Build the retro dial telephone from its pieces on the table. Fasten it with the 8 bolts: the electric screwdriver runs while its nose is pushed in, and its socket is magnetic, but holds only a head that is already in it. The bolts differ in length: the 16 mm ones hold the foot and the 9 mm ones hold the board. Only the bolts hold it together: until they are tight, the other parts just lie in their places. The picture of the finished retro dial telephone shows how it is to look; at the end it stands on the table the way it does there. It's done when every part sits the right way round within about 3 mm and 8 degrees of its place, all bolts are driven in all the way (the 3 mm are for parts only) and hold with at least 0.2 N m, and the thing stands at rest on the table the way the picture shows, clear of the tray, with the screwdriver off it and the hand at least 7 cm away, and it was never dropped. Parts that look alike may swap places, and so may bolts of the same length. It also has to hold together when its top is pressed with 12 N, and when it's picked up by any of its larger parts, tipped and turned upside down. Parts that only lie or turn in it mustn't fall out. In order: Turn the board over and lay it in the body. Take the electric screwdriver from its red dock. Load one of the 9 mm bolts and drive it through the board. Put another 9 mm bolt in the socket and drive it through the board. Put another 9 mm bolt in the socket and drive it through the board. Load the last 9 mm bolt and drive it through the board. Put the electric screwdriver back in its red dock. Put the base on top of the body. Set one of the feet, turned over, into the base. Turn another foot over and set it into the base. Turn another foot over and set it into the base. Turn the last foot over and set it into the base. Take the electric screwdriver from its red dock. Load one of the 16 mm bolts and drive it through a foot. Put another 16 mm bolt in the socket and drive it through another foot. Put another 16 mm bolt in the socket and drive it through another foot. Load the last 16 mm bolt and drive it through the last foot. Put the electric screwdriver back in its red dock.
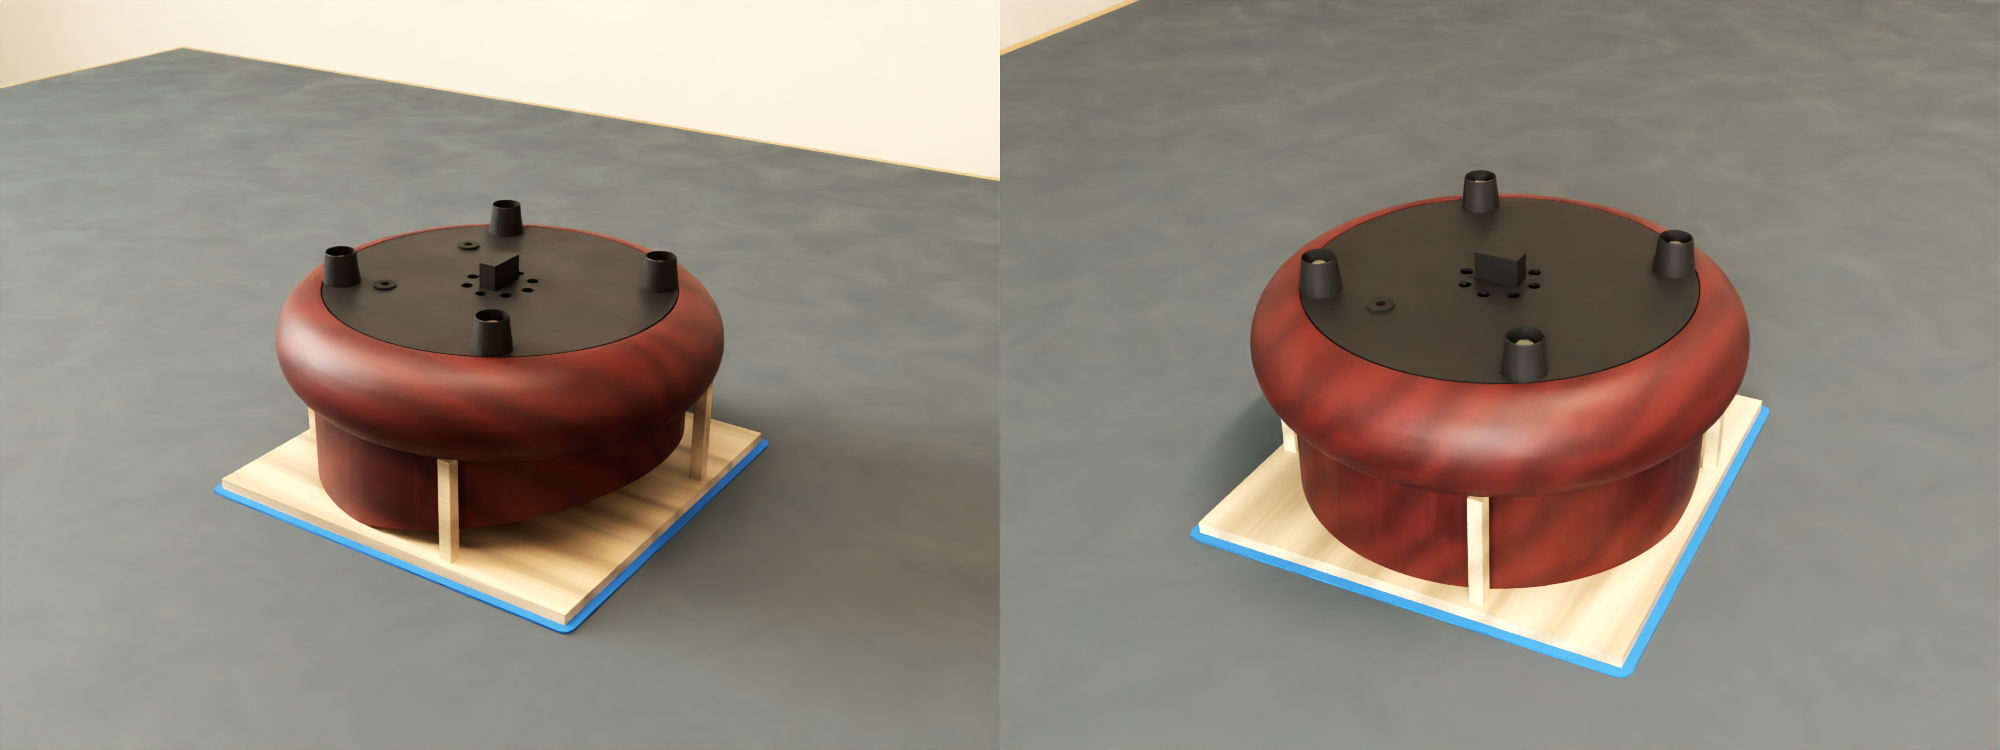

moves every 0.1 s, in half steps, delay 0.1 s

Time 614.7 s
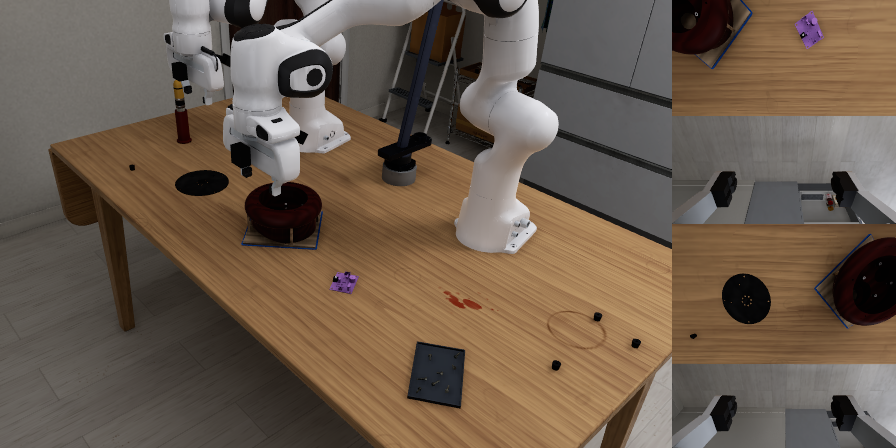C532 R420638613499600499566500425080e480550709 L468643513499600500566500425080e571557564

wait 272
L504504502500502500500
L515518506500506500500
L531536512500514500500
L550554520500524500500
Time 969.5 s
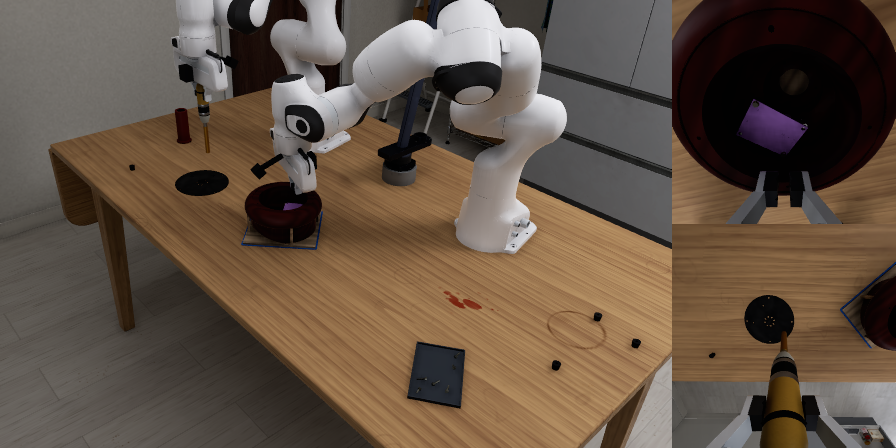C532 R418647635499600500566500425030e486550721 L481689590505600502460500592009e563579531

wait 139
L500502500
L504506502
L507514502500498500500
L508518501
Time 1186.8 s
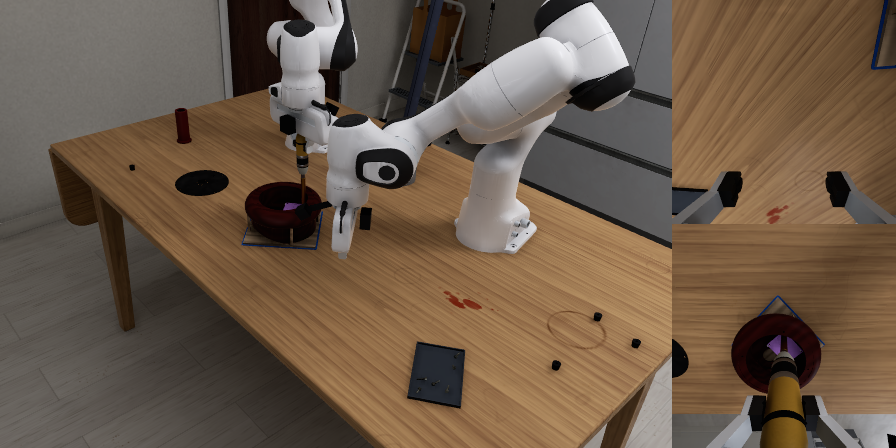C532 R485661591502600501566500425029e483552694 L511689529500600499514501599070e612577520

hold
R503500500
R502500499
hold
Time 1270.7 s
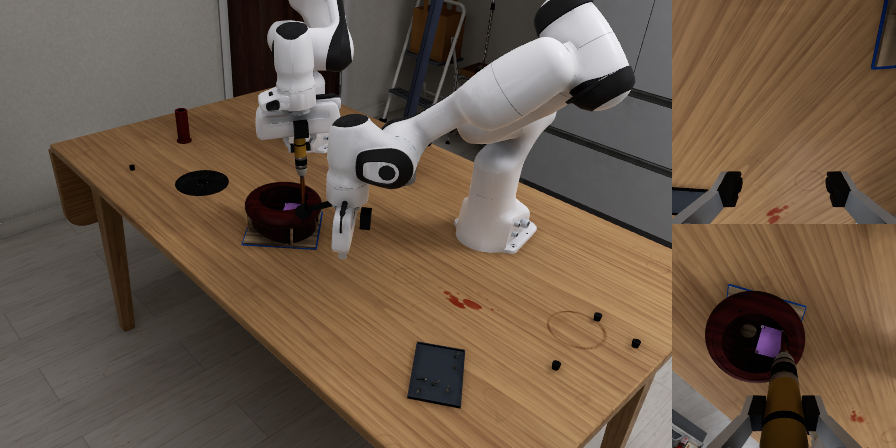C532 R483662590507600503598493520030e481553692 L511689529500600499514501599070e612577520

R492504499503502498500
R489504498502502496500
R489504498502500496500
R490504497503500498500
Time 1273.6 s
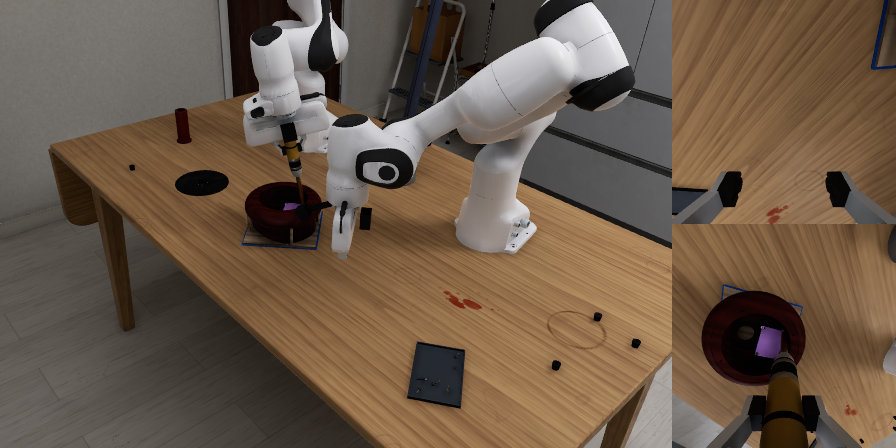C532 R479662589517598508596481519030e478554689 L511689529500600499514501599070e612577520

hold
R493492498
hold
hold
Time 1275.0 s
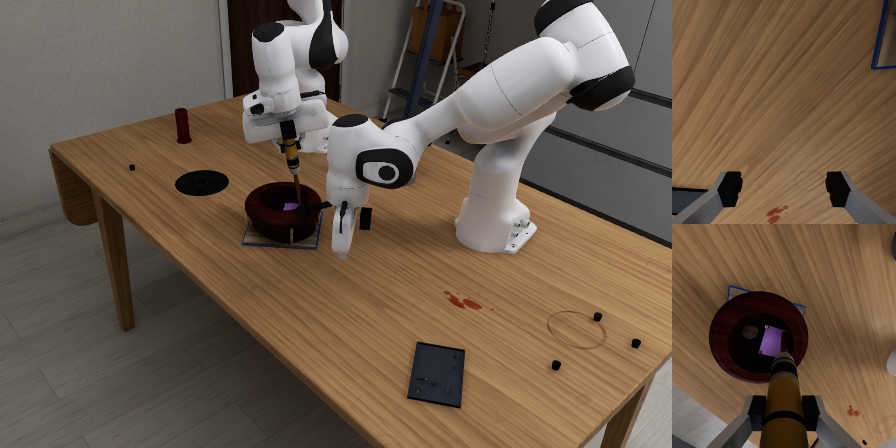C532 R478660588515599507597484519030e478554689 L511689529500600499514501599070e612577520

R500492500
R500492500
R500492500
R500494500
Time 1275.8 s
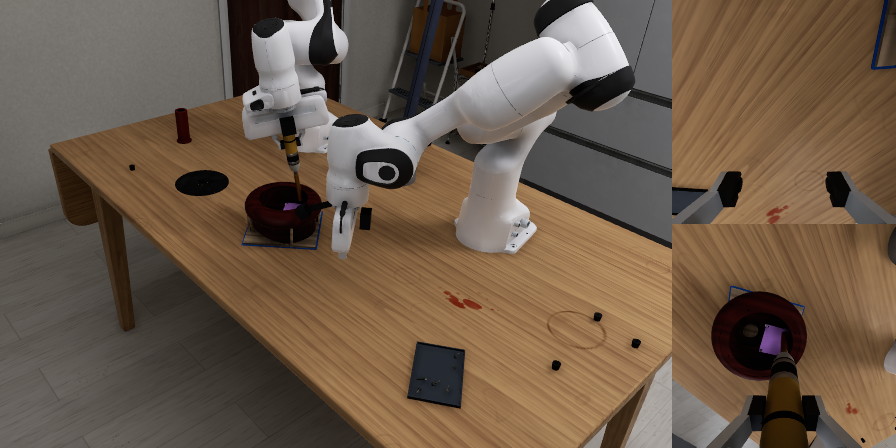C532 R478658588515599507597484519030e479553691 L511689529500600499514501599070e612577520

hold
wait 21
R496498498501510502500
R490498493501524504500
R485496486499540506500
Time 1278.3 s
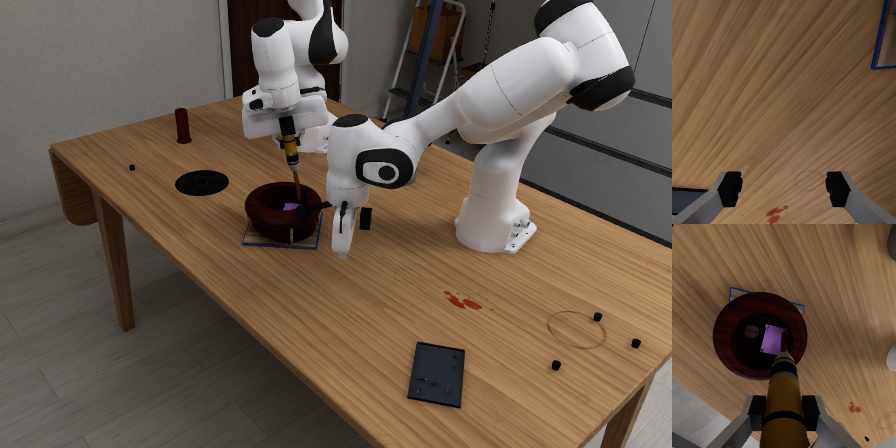C532 R477658588514599507598485514030e479553691 L511689529500600499514501599070e612577520

R482496483499550508500
R480494483500554510500
R480496483500554510500
R478496481500554510500
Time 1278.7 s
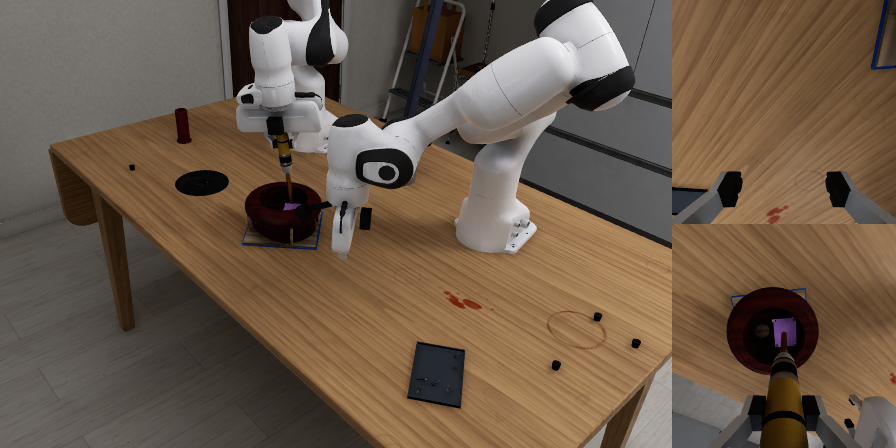C532 R473657585510599502597491478030e478553690 L511689529500600499514501599070e612577520

R480496480500554510500
R480494480500554510500
R480494483500552510500
R482496486500544507500
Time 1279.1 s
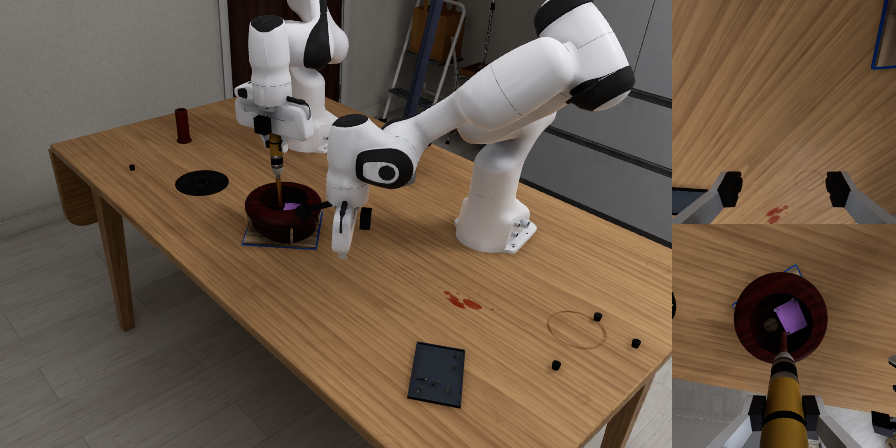C532 R469656581503600500581497441030e477554688 L511689529500600499514501599070e612577520

R486496488499534506500
R492498493500520503500
hold
hold
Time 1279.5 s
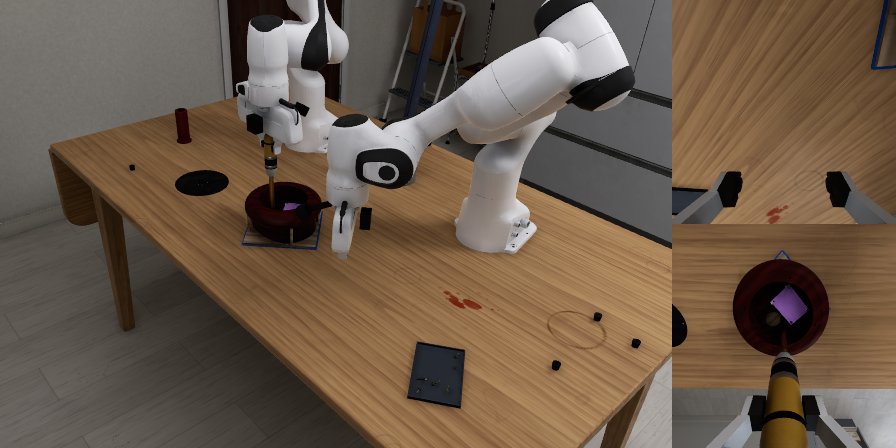C532 R467656579500600499566499425030e477555687 L511689529500600499514501599070e612577520

hold
hold
hold
hold
R500498500500502500500
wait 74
R504500502
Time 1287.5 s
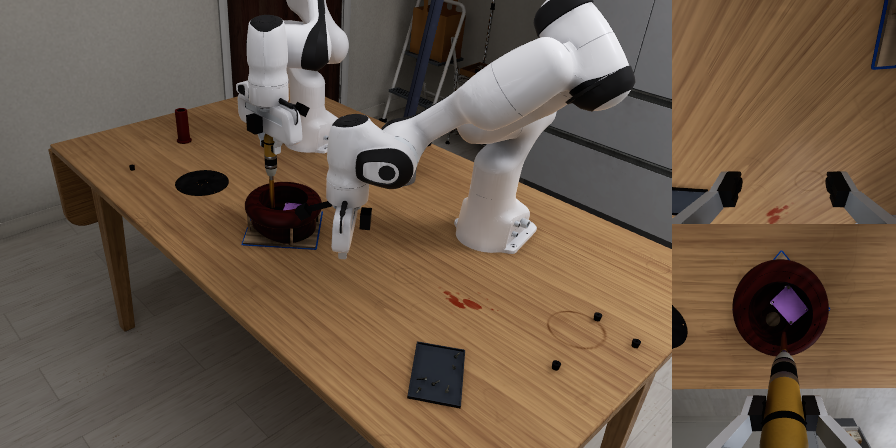C532 R467656579500600499566499425030e477555687 L511689529500600499514501599070e612577520

R517502512
R532506523502500499500
R540506530
R541506532503500498500
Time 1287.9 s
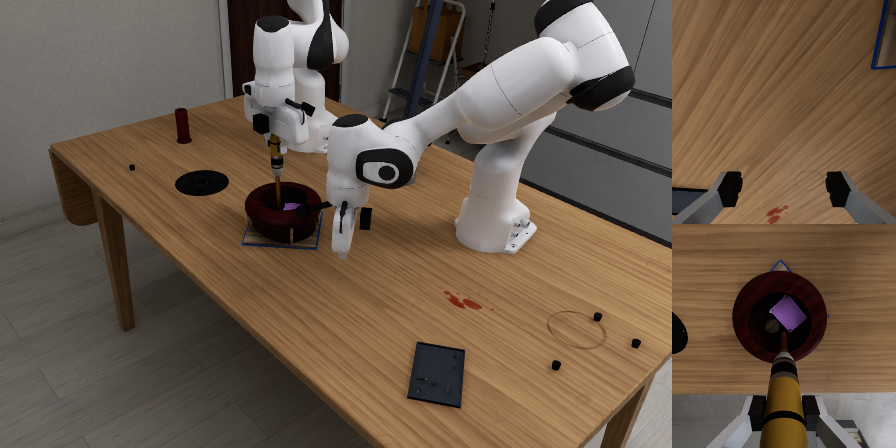C532 R471657582500600500566499425030e478554688 L511689529500600499514501599070e612577520

R540506530503498498500
R540508530505498496500
R536506525503500498500
R530504520
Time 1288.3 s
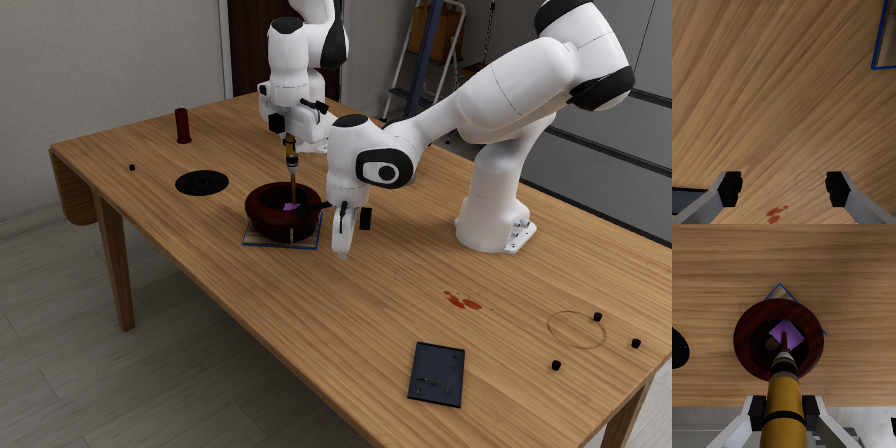C532 R480659588502600502566500425030e481553692 L511689529500600499514501599070e612577520

R522504513
R516504508
R510502503
hold
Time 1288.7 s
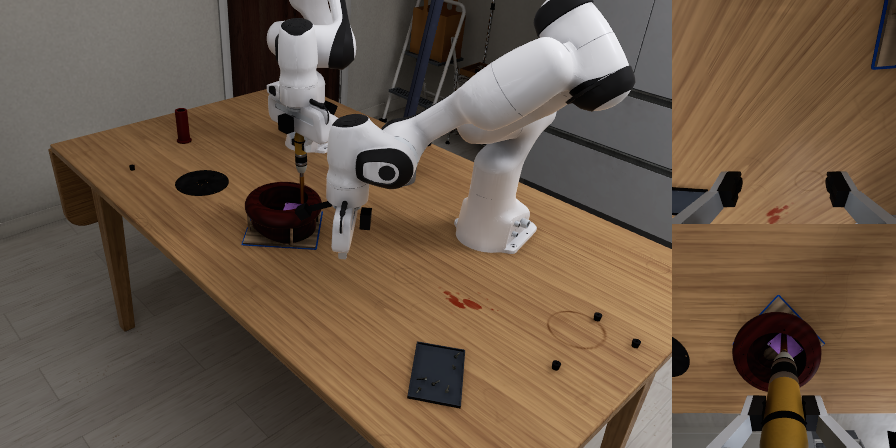C532 R484660591502600502566500425030e482552694 L511689529500600499514501599070e612577520

hold
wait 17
R498502501
R500504503
hold
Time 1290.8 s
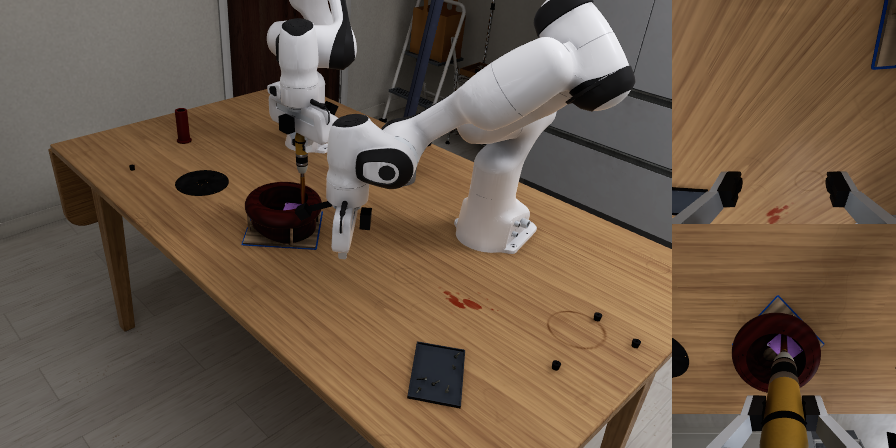C532 R484660591502600502566500425030e483552694 L511689529500600499514501599070e612577520

hold
hold
hold
hold
hold
hold
hold
R500500500
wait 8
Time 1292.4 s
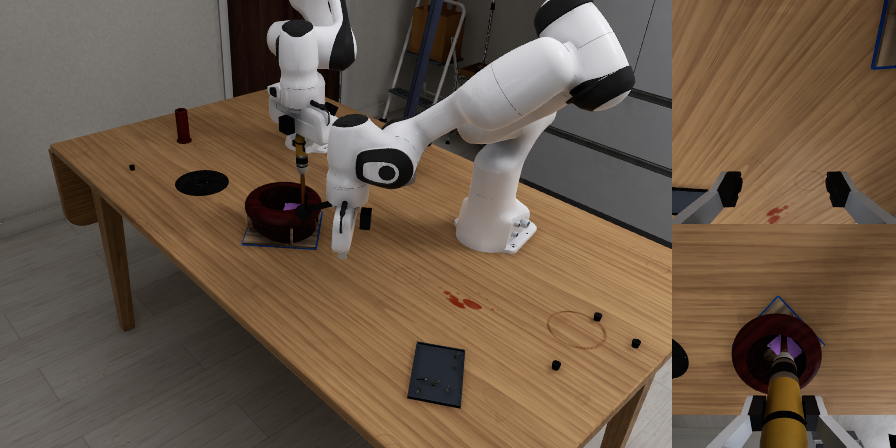C532 R484661591503600502566500425030e482552694 L511689529500600499514501599070e612577520

hold
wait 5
R500500500
hold
hold
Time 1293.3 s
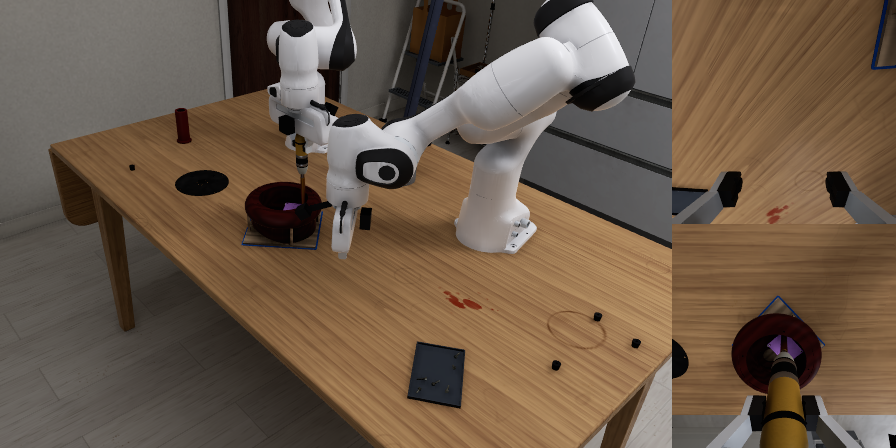C532 R484661591503600502566500425030e482552694 L511689529500600499514501599070e612577520

R500500500
hold
R500502500
hold
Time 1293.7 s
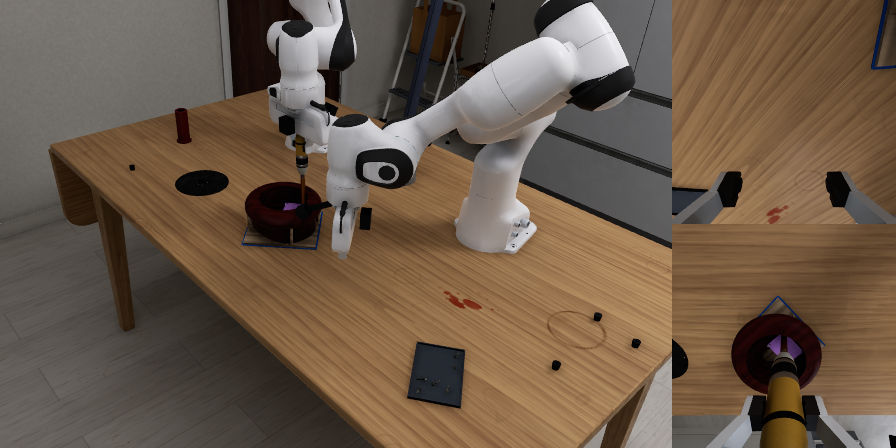C532 R484661591503600502566500425030e482552694 L511689529500600499514501599070e612577520

R500502500
hold
R500502500
hold
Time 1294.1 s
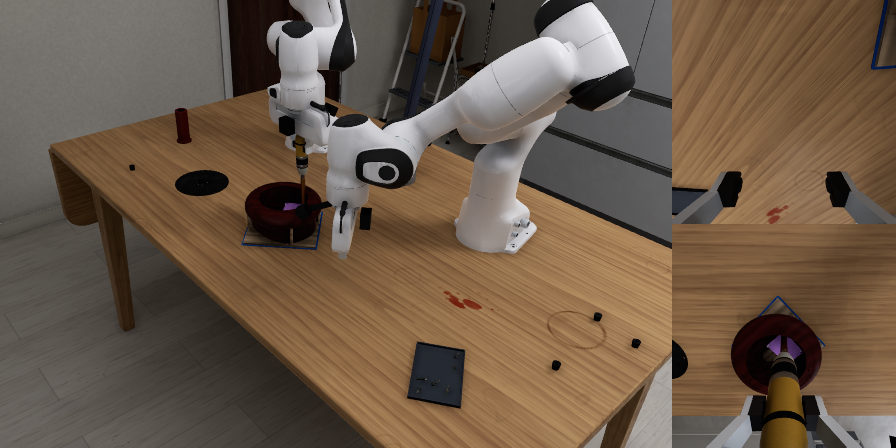C532 R484661591503600502566500425030e482552694 L511689529500600499514501599070e612577520

R500504500
hold
hold
hold
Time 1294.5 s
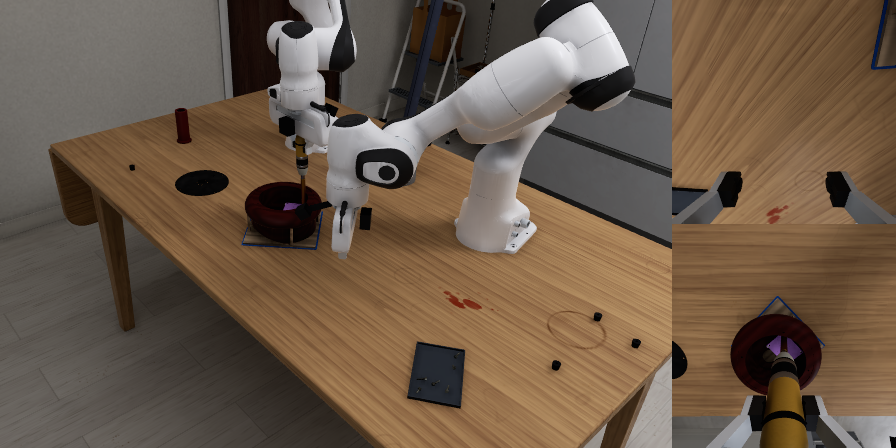C532 R485661591503600502566500425030e482552693 L511689529500600499514501599070e612577520

hold
hold
hold
hold
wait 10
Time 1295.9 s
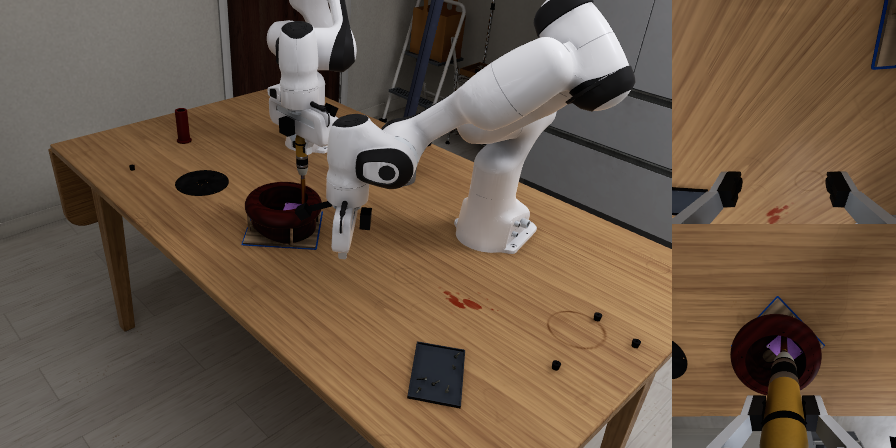C532 R485661591503600502566500425030e482552693 L511689529500600499514501599070e612577520

hold
hold
hold
hold
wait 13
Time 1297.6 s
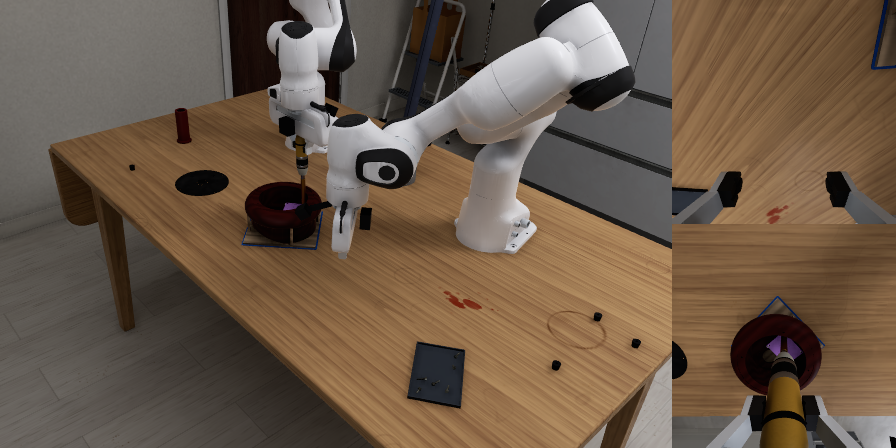C532 R485661591503600502566500425030e482552693 L511689529500600499514501599070e612577520

hold
hold
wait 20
R498502501500500500500
R493502508495500496500
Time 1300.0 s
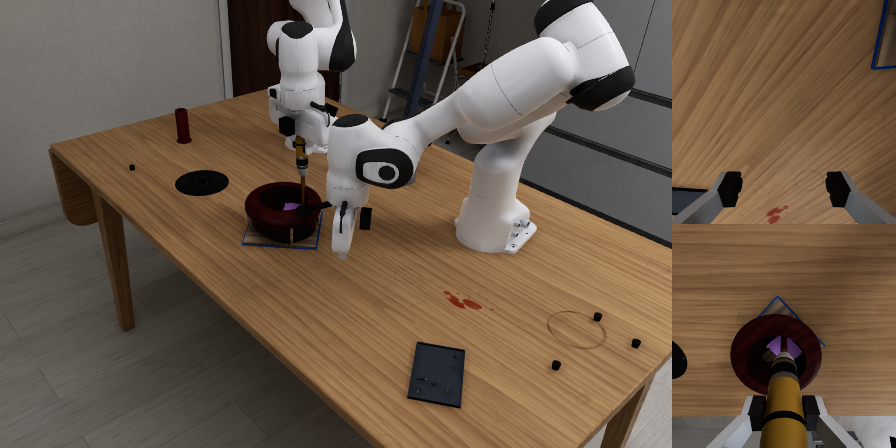C532 R485661591503600502566500425030e482552693 L511689529500600499514501599070e612577520

R488502514492500493500
R486500515491500492500
R486500515491500492500
R488500517490500493500
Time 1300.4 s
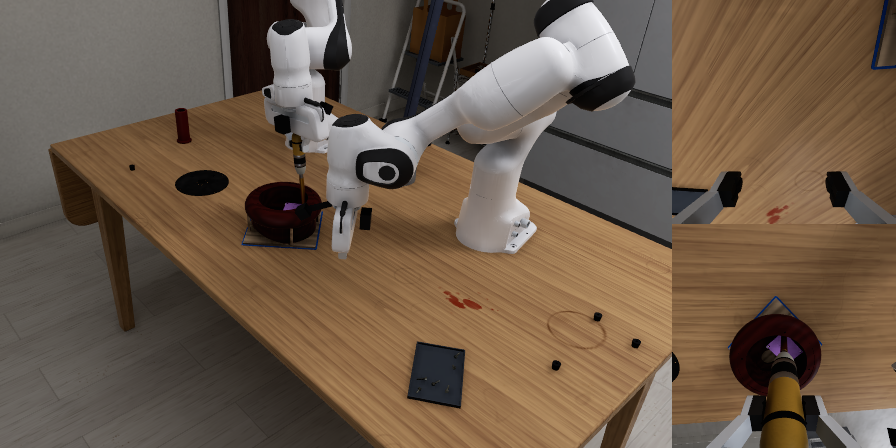C532 R482662593509600496566491425030e483551697 L511689529500600499514501599070e612577520

R488502517490500493500
R486502515492500493500
R485500514495502494500
R490500510498502497500
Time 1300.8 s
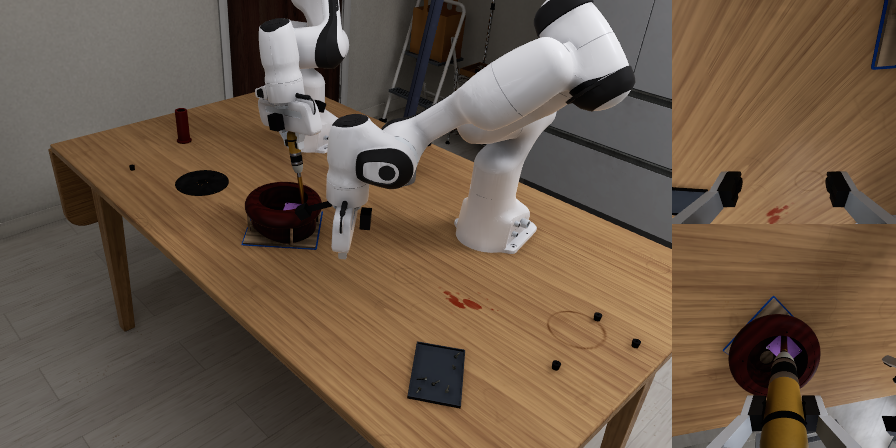C532 R479662597516598487565480427030e484551701 L511689529500600499514501599070e612577520

hold
hold
hold
hold
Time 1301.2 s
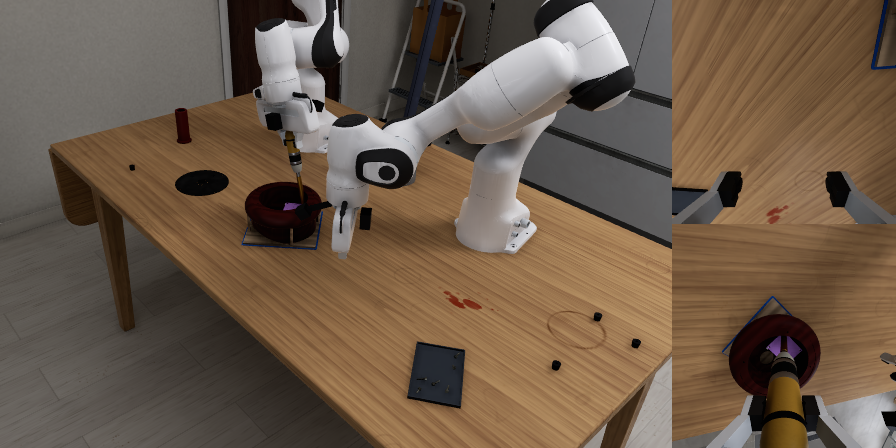C532 R479662597517597486564478427030e484550703 L511689529500600499514501599070e612577520

hold
hold
hold
hold
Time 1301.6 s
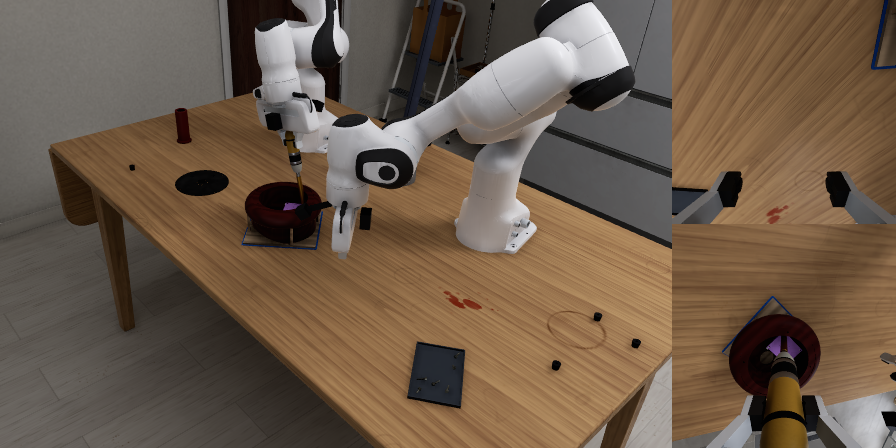C532 R479662597517597486564478427030e484550703 L511689529500600499514501599070e612577520

hold
hold
hold
R498498501
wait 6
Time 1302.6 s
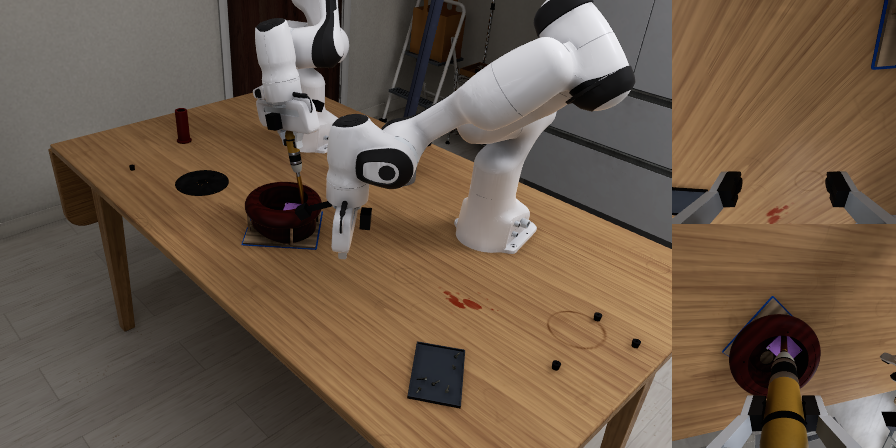C532 R479662597517597486564478426030e484550703 L511689529500600499514501599070e612577520

hold
hold
hold
hold
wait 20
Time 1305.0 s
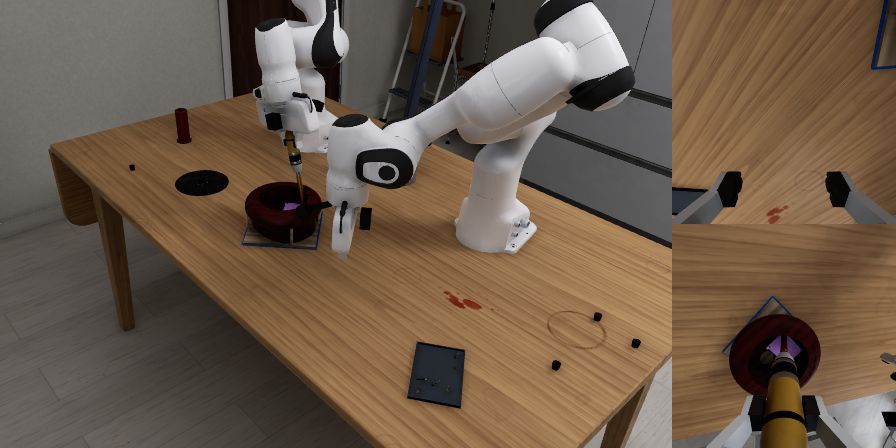C532 R479662597517597486564478426030e484550703 L511689529500600499514501599070e612577520

hold
R497498502501500502500
R493500508499498498500
R488502511495500496500
R486502515494500495500
R486502515495500496500
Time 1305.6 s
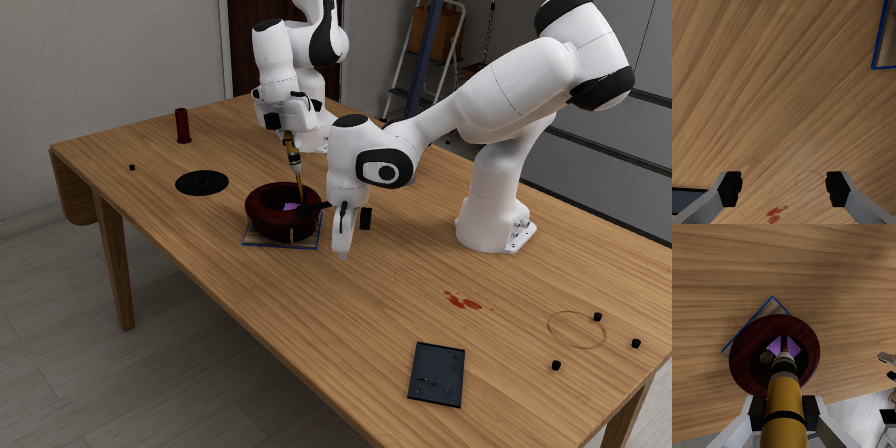C532 R478663599520596483564474428030e485550704 L511689529500600499514501599070e612577520

R488502514496500498500
R488502511498500497500
R492500509499500498500
R495500506
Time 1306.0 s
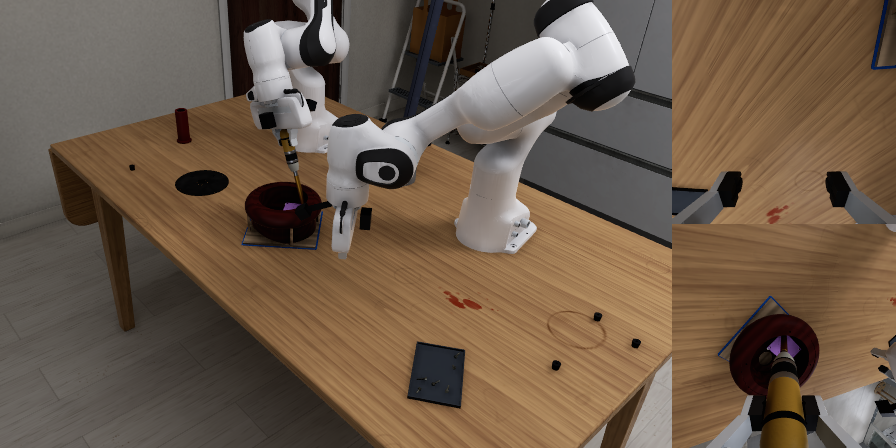C532 R476663601525594476562466430030e485550706 L511689529500600499514501599070e612577520

hold
hold
hold
hold
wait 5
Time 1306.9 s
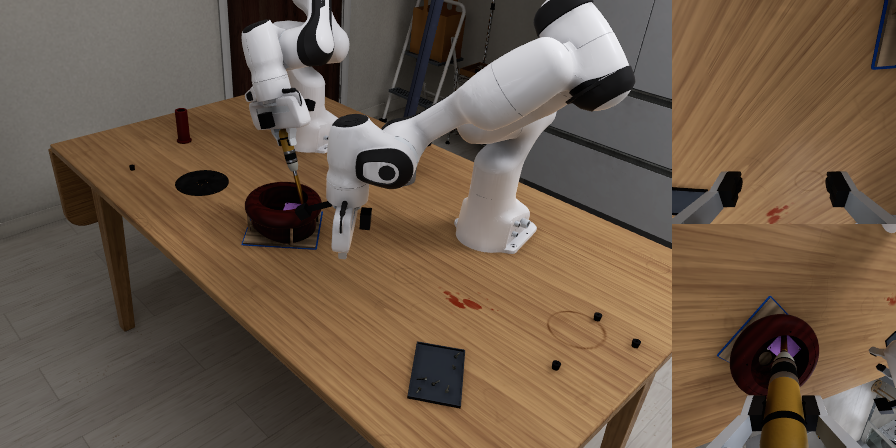C532 R475664602526593475562464430030e485550706 L511689529500600499514501599070e612577520

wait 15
R497500502
hold
hold
hold
hold
hold
hold
hold
hold
hold
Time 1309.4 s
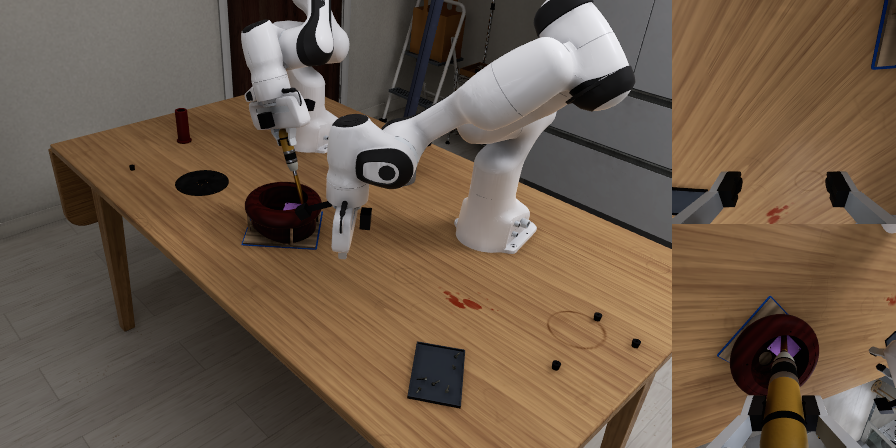C532 R475664602526593475562464430030e485550706 L511689529500600499514501599070e612577520

hold
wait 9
R500498500506500505500
R505496494510500507500
R510494487513500510500
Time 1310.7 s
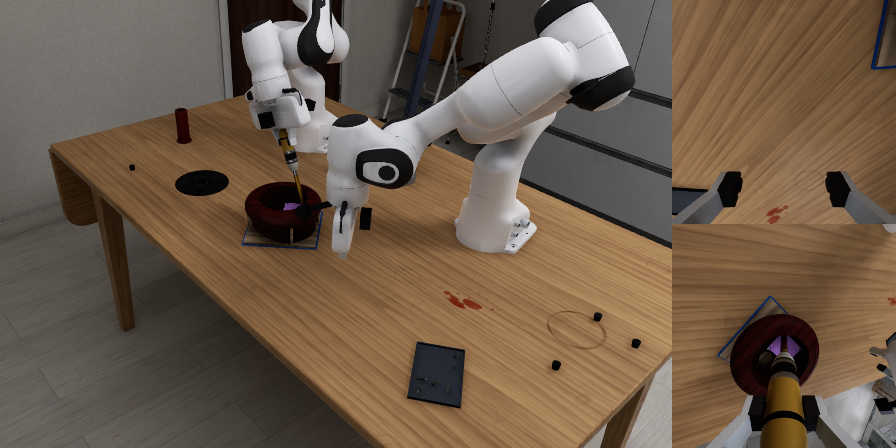C532 R475663601525594476562466429030e485550706 L511689529500600499514501599070e612577520

R512494486514500512500
R514494485513498510500
R512496486513498510500
R514496485511500512500
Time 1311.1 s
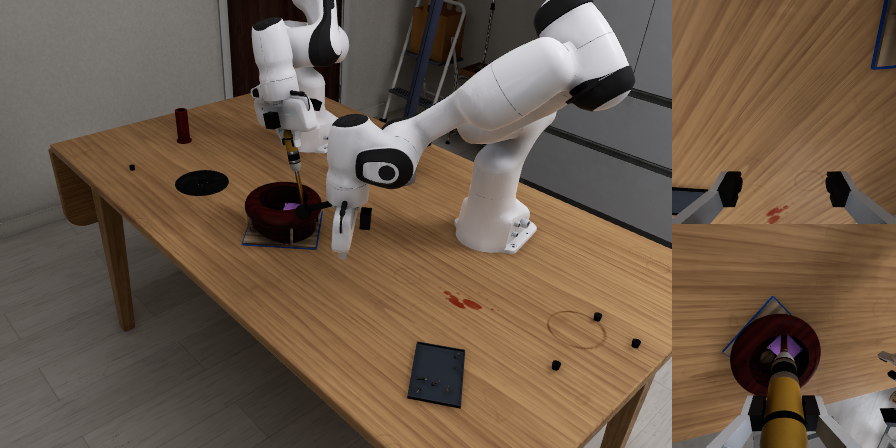C532 R478662598518597485564477427030e485550704 L511689529500600499514501599070e612577520

R512498486510500510500
R514498485512500509500
R514498485512500509500
R514500485510500510500
